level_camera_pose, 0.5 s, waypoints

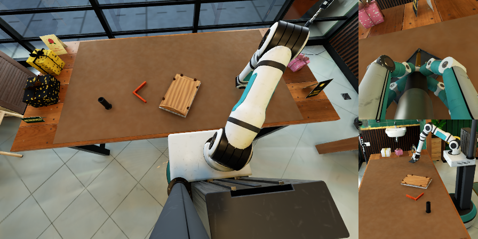R 594 771 551, 86 49 15, -38 80 -46, 21, tips 0 -22 144, 17 -7 141, 10 12 141, -11 13 142, -19 -7 143. Base. Camera 836, 0 93 38, 100 0 0
R649693388586549515462580454021t500500500i500500500m500500500r500500500l500500500 B500500500

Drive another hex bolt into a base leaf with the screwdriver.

R651694389587548513461581456007t499518489i476506483m487482484r512481485l525504483
